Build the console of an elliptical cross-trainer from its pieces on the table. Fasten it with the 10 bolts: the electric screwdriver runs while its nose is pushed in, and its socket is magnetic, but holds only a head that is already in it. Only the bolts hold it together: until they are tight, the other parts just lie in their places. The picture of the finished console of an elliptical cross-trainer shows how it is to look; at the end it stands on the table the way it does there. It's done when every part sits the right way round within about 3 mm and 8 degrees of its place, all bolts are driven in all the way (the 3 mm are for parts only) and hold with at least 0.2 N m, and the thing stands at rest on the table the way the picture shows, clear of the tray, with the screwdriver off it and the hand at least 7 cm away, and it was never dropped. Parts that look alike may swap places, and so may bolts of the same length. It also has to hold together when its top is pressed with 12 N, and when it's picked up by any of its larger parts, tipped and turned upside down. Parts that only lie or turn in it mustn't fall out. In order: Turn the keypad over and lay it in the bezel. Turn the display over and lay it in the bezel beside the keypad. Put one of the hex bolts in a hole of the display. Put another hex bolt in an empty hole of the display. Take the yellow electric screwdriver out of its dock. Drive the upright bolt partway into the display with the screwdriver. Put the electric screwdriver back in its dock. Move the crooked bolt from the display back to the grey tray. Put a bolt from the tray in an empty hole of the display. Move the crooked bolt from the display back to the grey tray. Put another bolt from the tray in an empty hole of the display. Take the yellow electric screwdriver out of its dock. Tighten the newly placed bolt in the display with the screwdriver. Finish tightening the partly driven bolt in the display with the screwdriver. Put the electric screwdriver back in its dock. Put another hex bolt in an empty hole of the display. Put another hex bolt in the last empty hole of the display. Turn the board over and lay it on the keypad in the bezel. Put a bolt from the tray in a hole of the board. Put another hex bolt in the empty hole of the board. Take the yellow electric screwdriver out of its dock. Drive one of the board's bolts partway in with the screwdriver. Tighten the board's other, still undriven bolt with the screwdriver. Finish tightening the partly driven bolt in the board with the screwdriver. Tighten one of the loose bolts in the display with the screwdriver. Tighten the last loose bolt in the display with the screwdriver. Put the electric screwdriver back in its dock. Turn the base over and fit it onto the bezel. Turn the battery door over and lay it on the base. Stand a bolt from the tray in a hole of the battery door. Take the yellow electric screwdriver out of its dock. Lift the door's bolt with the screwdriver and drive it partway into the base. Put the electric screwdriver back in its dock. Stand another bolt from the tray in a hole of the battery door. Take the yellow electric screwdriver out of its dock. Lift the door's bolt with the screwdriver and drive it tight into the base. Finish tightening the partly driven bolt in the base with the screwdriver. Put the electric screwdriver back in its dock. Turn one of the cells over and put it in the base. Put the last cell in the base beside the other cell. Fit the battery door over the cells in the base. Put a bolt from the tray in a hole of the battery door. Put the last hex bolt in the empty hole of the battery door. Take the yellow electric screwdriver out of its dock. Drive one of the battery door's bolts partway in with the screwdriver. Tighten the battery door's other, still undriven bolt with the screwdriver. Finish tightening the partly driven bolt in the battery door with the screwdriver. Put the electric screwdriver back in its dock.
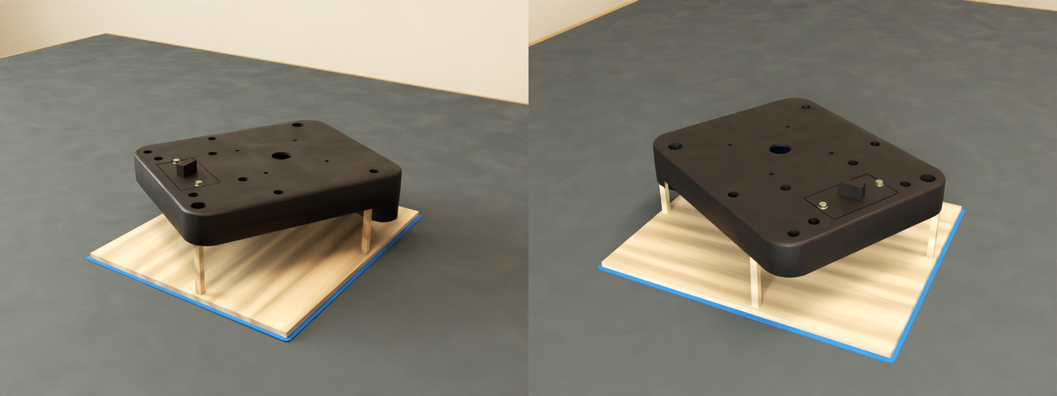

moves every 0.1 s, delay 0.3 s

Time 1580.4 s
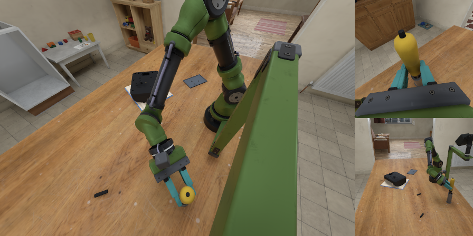C554 R504592252544553427414501449033e513512340

R498478507499502500500
R495485515500504500500
R490493524500507500500
R486498533500510500500
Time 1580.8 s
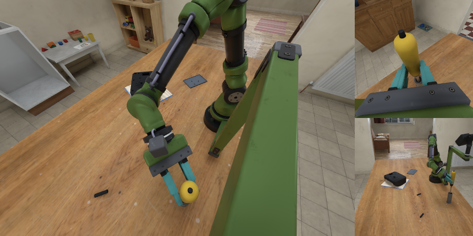C554 R504577253543553427414500450033e525506341

R483499541500512499500
R483498545500513499500
R483498546500514500500
R482499547500514500500
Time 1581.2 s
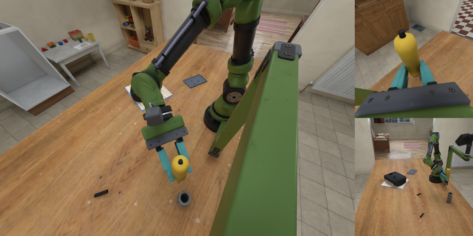C554 R498574267531553421407500463033e538502343

R481500548500513500500
R481500548500513500500
R481499547500514500500
R482499546500514500500
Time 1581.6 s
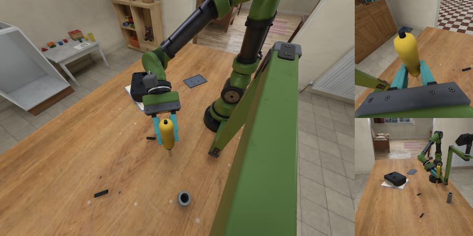C554 R491573285516553417402500481033e546500342

R481499546500514500500
R479498547500514500500
R479496548500513500500
R479496549500513499500
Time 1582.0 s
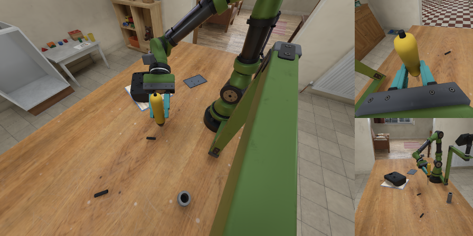C554 R483573306498553415400500502033e548500343

R479498549500514499500
R479499549500514500500
R480499549500514501500
R481498550500514500500
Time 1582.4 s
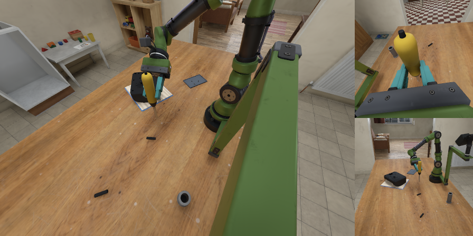C554 R473572327481553417403501523033e545501347

R482498550500514500500
R482499549500514500500
R481499548500514500500
R481498548500514500500
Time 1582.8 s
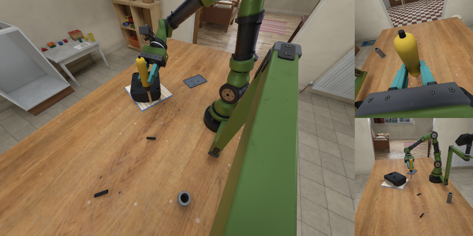C554 R465571349464553423410501543033e541502354

R481496549500514501500
R481496548500514501500
R483499545500513500500
R487502539500511500500e495508517
